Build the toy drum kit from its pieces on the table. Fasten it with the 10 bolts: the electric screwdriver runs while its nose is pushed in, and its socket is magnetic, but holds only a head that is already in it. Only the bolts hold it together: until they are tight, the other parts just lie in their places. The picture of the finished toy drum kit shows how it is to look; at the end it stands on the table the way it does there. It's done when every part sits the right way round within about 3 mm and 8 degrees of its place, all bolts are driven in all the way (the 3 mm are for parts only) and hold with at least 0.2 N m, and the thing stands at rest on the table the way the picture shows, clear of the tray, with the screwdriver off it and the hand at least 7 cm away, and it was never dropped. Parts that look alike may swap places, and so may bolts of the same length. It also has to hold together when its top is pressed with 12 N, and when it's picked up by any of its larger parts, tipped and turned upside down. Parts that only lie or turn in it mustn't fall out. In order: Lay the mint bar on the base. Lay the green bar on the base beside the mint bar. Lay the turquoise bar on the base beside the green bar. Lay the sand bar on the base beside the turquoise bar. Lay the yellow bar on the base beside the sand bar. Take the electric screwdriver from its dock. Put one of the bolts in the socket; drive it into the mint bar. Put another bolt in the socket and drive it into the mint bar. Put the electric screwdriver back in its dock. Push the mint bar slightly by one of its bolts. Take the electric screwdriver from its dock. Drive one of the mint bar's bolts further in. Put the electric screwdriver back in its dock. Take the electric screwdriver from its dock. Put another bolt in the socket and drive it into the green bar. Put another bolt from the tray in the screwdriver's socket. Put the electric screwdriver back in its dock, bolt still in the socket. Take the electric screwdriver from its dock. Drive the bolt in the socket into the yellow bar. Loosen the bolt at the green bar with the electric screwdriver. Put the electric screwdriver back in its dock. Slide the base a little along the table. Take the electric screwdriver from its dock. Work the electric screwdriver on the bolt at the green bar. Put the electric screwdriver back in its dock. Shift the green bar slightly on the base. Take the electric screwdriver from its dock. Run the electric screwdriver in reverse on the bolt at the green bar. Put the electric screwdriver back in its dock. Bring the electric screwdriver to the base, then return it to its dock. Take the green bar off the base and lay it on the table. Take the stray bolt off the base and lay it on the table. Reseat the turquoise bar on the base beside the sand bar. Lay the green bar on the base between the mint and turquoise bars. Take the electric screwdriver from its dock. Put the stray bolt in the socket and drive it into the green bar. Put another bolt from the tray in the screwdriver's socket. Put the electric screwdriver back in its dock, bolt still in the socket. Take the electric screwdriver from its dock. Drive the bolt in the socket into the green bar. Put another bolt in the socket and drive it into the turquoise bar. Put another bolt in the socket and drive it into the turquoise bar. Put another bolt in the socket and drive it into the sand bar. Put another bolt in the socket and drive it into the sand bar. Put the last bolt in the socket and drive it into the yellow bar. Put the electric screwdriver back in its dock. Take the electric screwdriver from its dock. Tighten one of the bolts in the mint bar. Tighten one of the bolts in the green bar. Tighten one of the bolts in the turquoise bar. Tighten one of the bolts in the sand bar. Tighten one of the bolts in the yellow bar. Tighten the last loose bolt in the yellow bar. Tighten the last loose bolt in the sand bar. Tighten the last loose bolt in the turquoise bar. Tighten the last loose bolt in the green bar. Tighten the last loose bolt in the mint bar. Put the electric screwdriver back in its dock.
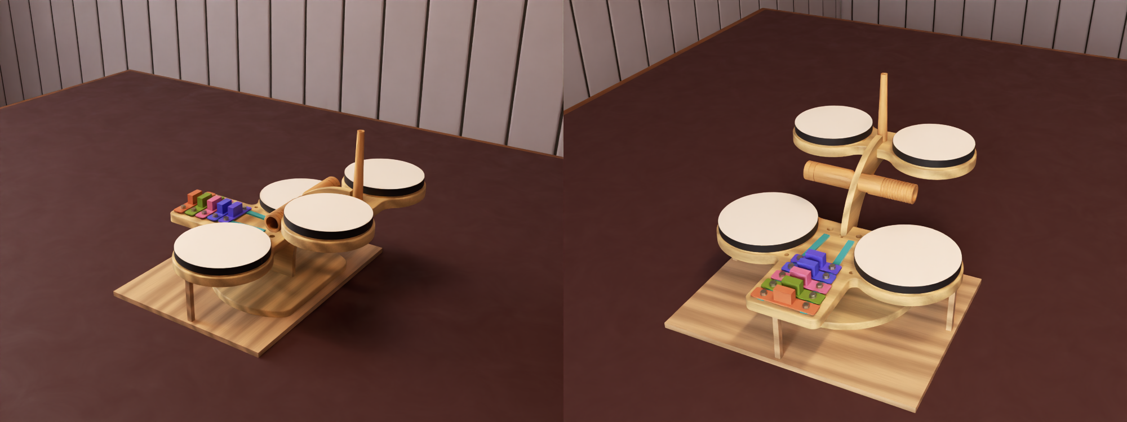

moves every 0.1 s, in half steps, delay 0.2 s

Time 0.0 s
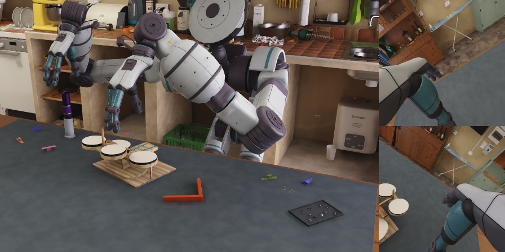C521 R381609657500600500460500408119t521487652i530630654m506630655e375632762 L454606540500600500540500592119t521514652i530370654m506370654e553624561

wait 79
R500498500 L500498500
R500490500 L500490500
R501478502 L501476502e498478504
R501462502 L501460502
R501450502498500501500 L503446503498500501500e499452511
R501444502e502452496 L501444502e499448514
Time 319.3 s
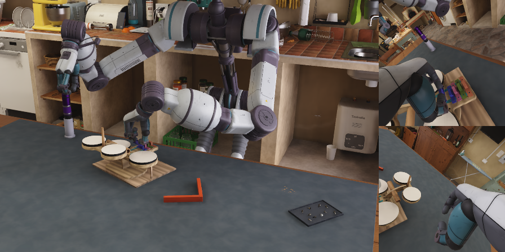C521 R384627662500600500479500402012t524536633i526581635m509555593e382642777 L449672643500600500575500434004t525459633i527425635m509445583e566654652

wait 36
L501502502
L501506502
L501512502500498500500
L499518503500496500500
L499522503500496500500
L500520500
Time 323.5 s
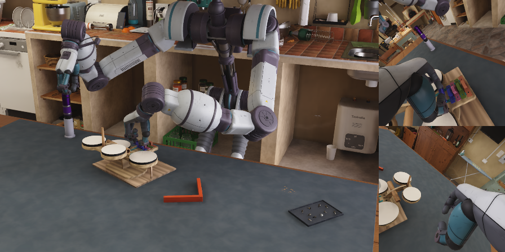C521 R384627662500600500479500402012t524536633i526581635m509555593e382642777 L449674643500600500576500435004t525459633i527425635m509445583e566655653

L500516500500498500500
L500510500
L500506500
hold
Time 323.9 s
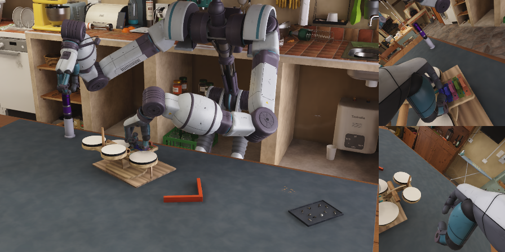C521 R384627662500600500479500402012t524536633i526581635m509555593e382642777 L449677643500600500577500437004t525459633i527425635m509445583e567657654

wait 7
L500502500
L498504501
hold
Lt500497499i500502499
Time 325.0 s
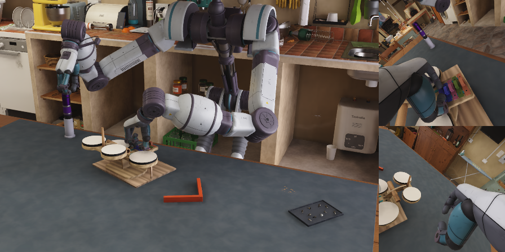C521 R384627662500600500479500402012t524536633i526581635m509555593e382642777 L449678643500600500577500437004t525459633i527425635m509445583e567657654

hold
hold
hold
hold
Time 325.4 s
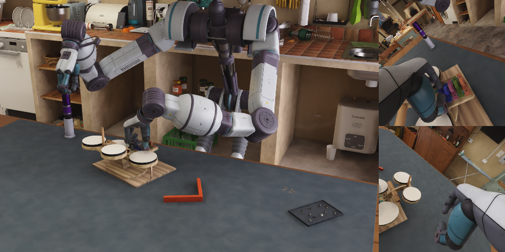C521 R384627662500600500479500402012t524536633i526581635m509555593e382642777 L448678643500600500577500436003t524459633i527426635m509445583e567657654

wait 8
Lt500499500i500501500
Lt500499500i500501500
Lt500501500i500499500
hold
Lt500502500i500498500
Lt500503500i499496500m500500502
Lt500504500i499494500
Li499493501
hold
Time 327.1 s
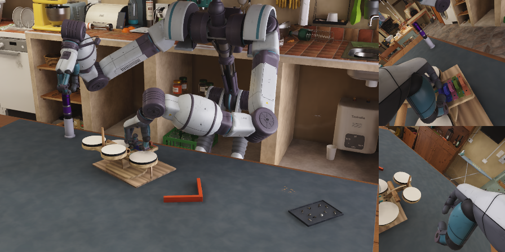C521 R384627662500600500479500402012t524536633i526581635m509555593e382642777 L449678643500600500577500436007t524462633i527423634m509445585e567657654

Li499496501
Li500497501
hold
L500500500i500499500
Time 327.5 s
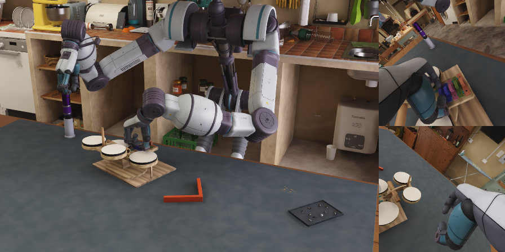C521 R384627662500600500479500402012t524536633i526581635m509555593e382642777 L448678643500600500577500436012t524464633i526418635m509445585e567657654

hold
L500498500i500501500
L500496500
L500492500i500502500m500500501
L500486500m500501504
L500480500m500501506
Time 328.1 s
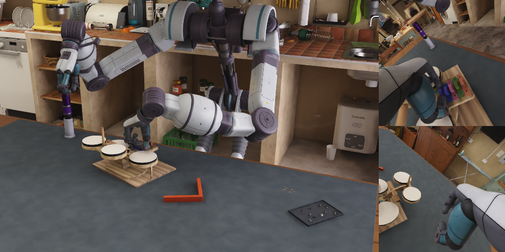C521 R383627662500600500479500402012t524536633i526581635m509555593e382642777 L449677643500600500577500437011t524464633i526419635m509445586e567657654

L500476500
L501476502t500501500m500500503
L500482500
L500490500
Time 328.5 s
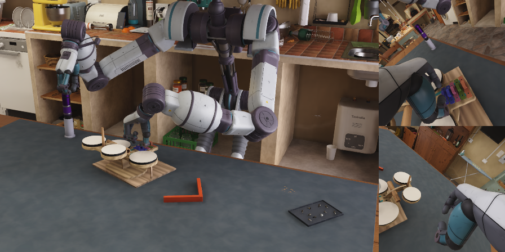C521 R384627662500600500479500402012t524536633i526581635m509555593e382642777 L449672643500600500577500437010t524464633i526419635m509446592e566655653

hold
Lm500499501
hold
hold
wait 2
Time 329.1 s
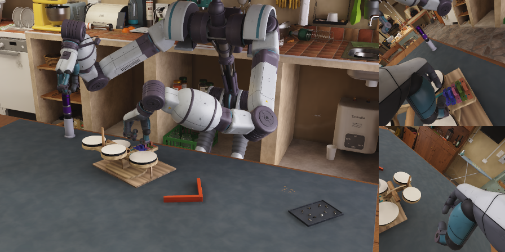C521 R384627662500600500479500402012t524536633i526581635m509555593e382642777 L449671643500600500577500437012t524465633i526419635m509445593e566655653

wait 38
L504496498
L509488495500496500500
L521480489500490500500
L540472481500484500500
L559468471500476500500
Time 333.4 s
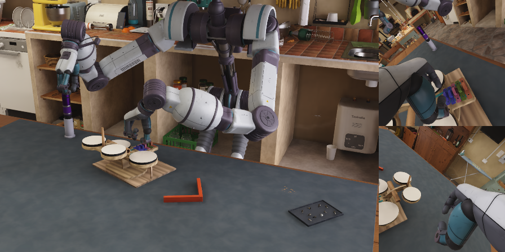C521 R383627662500600500479500402012t524536633i526581635m509555593e382642777 L450669642500600500579500439012t524465633i526419635m509445593e568655652

L578470463500468500500
L588472457500466500500
L590474456500464500500
L588474457500464500500
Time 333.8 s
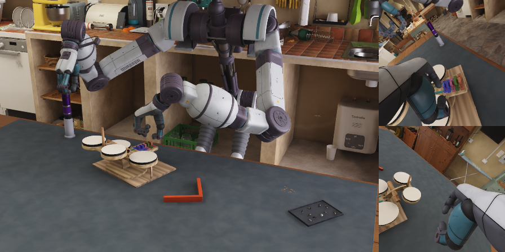C521 R384627662500600500479500402012t524536633i526581635m509555593e382642777 L465663635500600500590500457012t524465633i526419635m509445593e583655651

L589474459502464499500
L587472458502464499500
L585466455500464500500
L585464455499464498500
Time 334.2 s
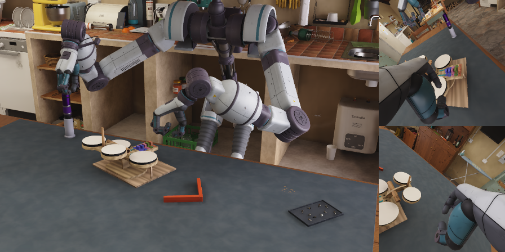C521 R383627662500600500479500402012t524536633i526581635m509555593e382642777 L484657626500600500598500482012t524465633i526419635m509445593e601655653

L588466457499464498500
L590470456500464500500
L592470455502466499500
L592468455502466499500
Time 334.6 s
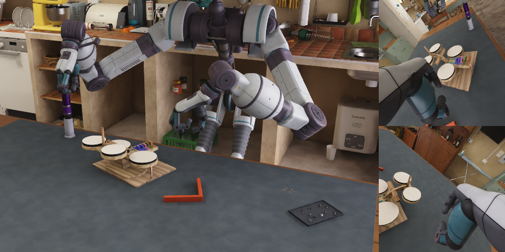C521 R383627662500600500479500402012t524536633i526581635m509555593e382642777 L502650617500600500600500509012t524465633i526419635m509445593e618652655

L590470456499464498500
L588472457499464498500
L588470457499464498500
L589470459500464500500
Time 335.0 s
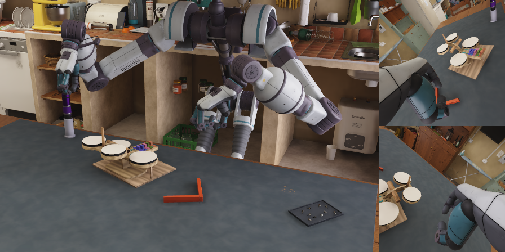C521 R384627662500600500479500402012t524536633i526581635m509555593e382642777 L524642607500600500593500537012t524465633i526419635m509445593e632647658

L589470459500464500500
L590468456499464498500
L589470455499464498500e545476517
L589470455499464498500
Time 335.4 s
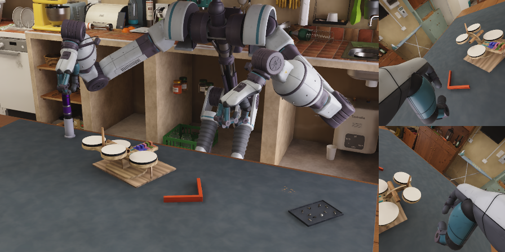C521 R384627662500600500479500402012t524536633i526581635m509555593e382642777 L540637599500600500582500557012t524465633i526419635m509445593e645641662

L587470460500464500500
L583472465499466498500
L575474467499470498500
L560480472499476498500
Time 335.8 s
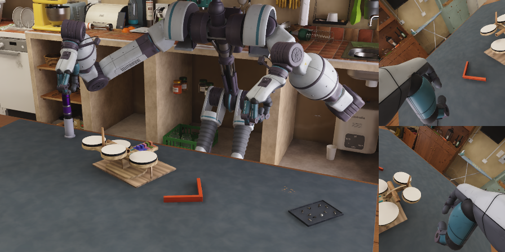C521 R384627662500600500479500402012t524536633i526581635m509555593e382642777 L558631591499600500565500576012t524465633i526419635m509445593e654636666

L540488481501484497500
L521496489501490497500
L508498494500496500500
hold
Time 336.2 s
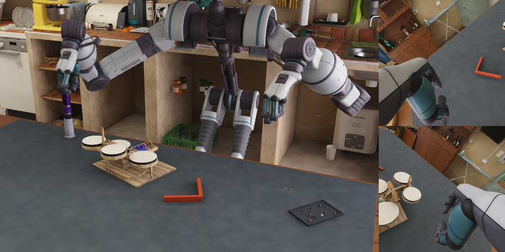C521 R384627662500600500479500402012t524536633i526581635m509555593e382642777 L568627586500600501554499584012t524465633i526419635m509445593e658633667

hold
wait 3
B500501500
B500504499
B500508499
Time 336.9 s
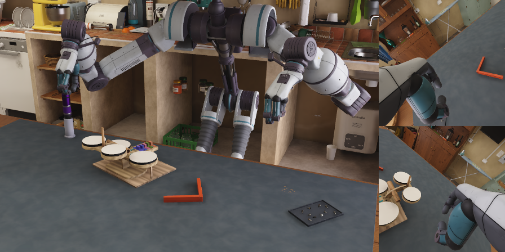C521 R384627662500600500479500402012t524536633i526581635m509555593e382642777 L568627586500600500554500584012t524465633i526419635m509445593e658633668

B499513499
B499517498
B499521497
B499524497
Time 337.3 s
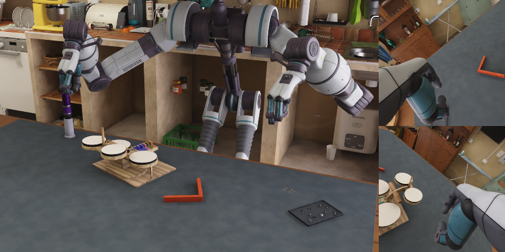C521 R387627661500600500478500402012t524536633i526581635m509555593e387642776 L572627584500600500554500584012t524465633i526419635m509445593e662633666

B499527497
B498530496
B498533496
B498535496
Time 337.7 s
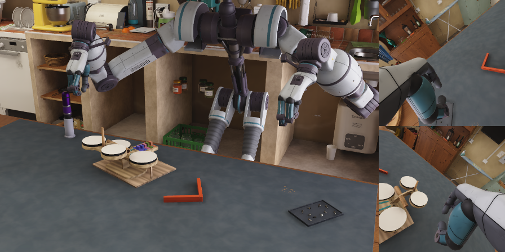C521 R398627659500600500477500403012t524536633i526581635m509555593e397642774 L581627579500600500555500583012t524465633i526419635m509445593e672633661

B499537496
B499538495
B498539495
B498540495
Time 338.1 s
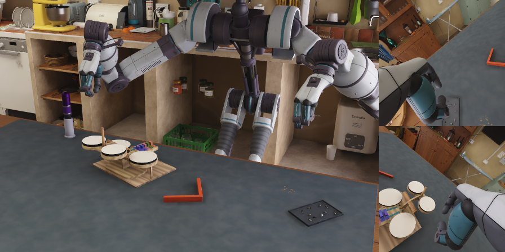C521 R410627655500600500476500403012t524536633i526581635m509555593e411642771 L592627574500600500556500583012t524465633i526419635m509445593e684633654

B498540495
B498539495
B498538496
B498537496
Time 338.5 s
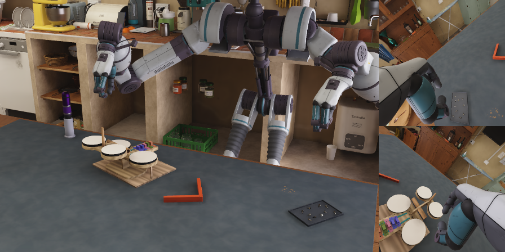C521 R424627652500600500475500403012t524536633i526581635m509555593e427642767 L605627568500600500557500582012t524465633i526419635m509445593e698633646

B499536496
B499533496
B499530496
B498527496
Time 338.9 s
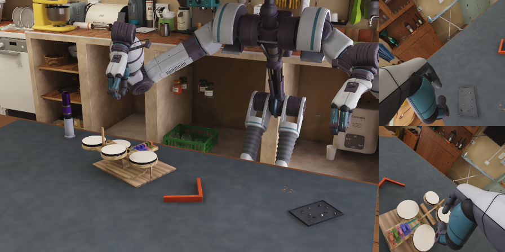C521 R436627648500600500474500404012t524536633i526581635m509555593e441642763 L616627562500600500558500581012t524465633i526419635m509445593e711633639

B498525497
B499521498
B500517498
B500513498
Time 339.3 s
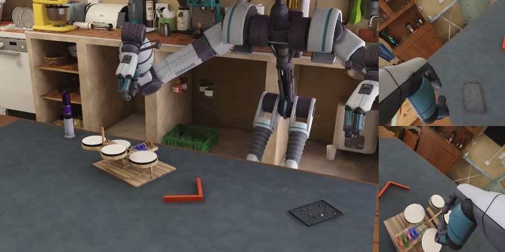C521 R445627645500600500473500404012t524536633i526581635m509555593e451642761 L624627558500600500559500581012t524465633i526419635m509445593e719633634

B499509499
hold
hold
hold
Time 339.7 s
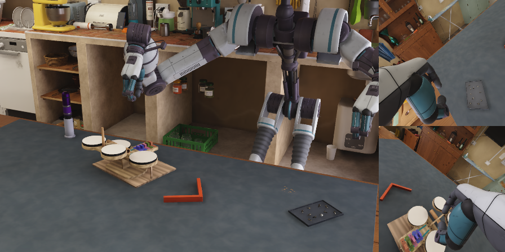C521 R448627644500600500473500404012t524536633i526581635m509555593e454642759 L627628556500600500559500581012t524465633i526419635m509445593e723633632

hold
hold
hold
hold
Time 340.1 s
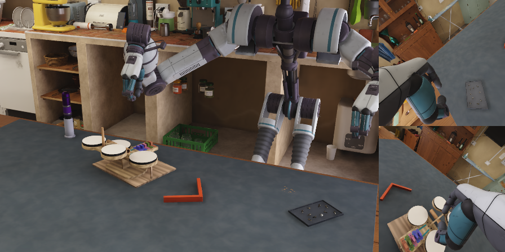C521 R448627644500600500473500404012t524536633i526581635m509555593e454642760 L627628556500600500559500581012t524465633i526419635m509445593e722633632

hold
hold
hold
hold
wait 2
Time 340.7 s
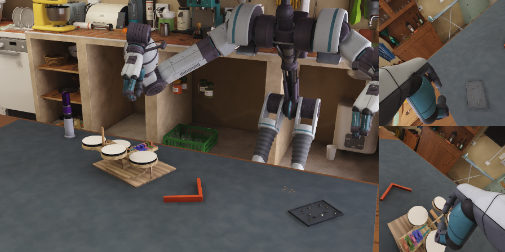C521 R448627644500600500473500404012t524536633i526581635m509555593e454642760 L627627556500600500559500581012t524465633i526419635m509445593e722633632

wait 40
Rt500496505i499505507m499500505
Rt500485516i500520518m499502525
Rt500466520i503536518m498527550
Rt500463514i505538509m500566552
Rt499471503i506522501m502563532
Rt498485498i505507499m503544509
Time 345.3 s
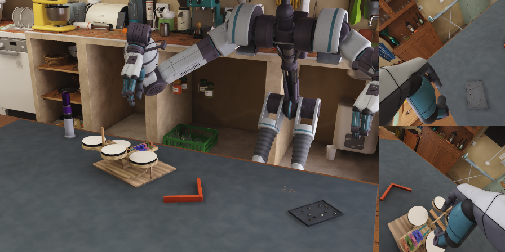C521 R448627644500600500473500404077t524503654i528619655m506583646e454642760 L627627556500600500559500581012t524465633i526419635m509445593e722633632

Rt498491498i504505499m501520500
Rt498495499
hold
Rm500501500
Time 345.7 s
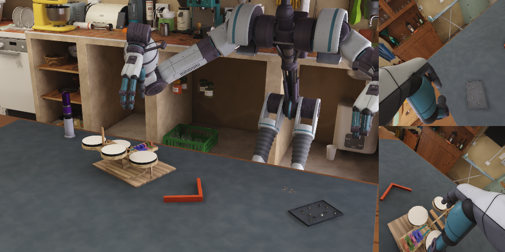C521 R448627644500600500473500404119t522488652i533629654m509628655e454642760 L627627556500600500559500581012t524465633i526419635m509445593e722633632

R498500501t500502501i500498501m500498500
R493500507500502500500t500505501i500494501m500494500
R482500516500506500500t500508501i500491501m500491500
R463500532500512500500t500511501i500491500m500490500
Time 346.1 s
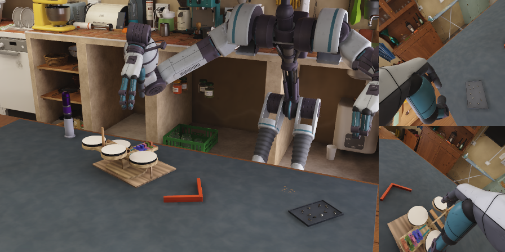C521 R447627645500600500472500404119t521488652i534627654m509628654e454642760 L627627556500600500559500581012t524465633i526419635m509445593e722633632

R447500547500516500500t500511501i500491500m500490500
R436500556500520500500i500490500m500489500
R431500559500522500500i500490500m500489500
R426500563500524500500t500502498i500496500m500495500
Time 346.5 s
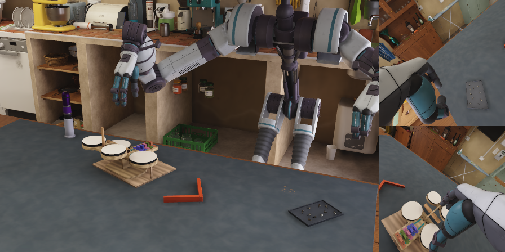C521 R436627655500600499460500408090t521502655i534612655m509612654e454640769 L627627556500600500559500581012t524465633i526419635m509445593e722633632

R424500566501526502500t500505499i500496500m500496500e504492552
R425502565501524502500t500501500i500499500m500499500
R427504564501524502500t500502500i500496500m500496500
R429504563503524501500t500503500i500496500
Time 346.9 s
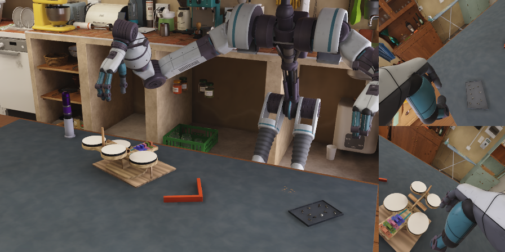C521 R422627667500600499446499416082t521505653i534608655m509607654e454639780 L627627556500600500559500581012t524465633i526419635m509445593e723633632

R429500563503524501500
R426500567501524502500t500503500
R425502568501524502500t500502500i500502500m500502500
R425502565501524502500t500502500
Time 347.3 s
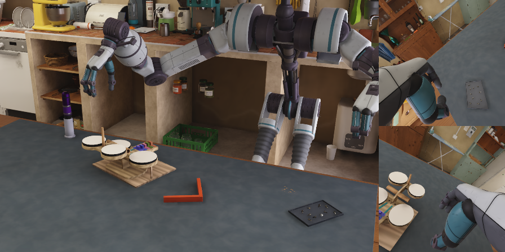C521 R407627681500600499432500426076t521508653i534604655m509605654e456638789 L627627556500600500559500581012t524465633i526419635m509445593e723633632

R428502562501524502500
R428500559501524502500e501498513
R428496559503522501500
R426494563503524501500
